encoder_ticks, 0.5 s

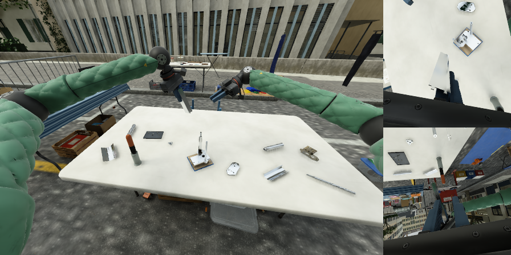R joints 90 36 -81 87 -36 73 112, 805 -10 400, -36 78 -50, -91 -42 0, 22. L joints 95 49 -78 107 -82 82 -60, 777 163 400, 19 -33 -92, -83 44 -33, 0. Torso joints 637. Base. Camera 153 14 655, 82 12 -56, 14 -99 0
3072,2461,1131,3041,1634,2876,3319,22,3133,2607,1164,3270,1118,2979,1363,0,637,0,0,2048

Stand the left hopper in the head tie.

3055,2565,1146,3071,1650,2942,3276,22,3191,2473,1100,3270,1096,3086,1913,0,644,0,0,2048
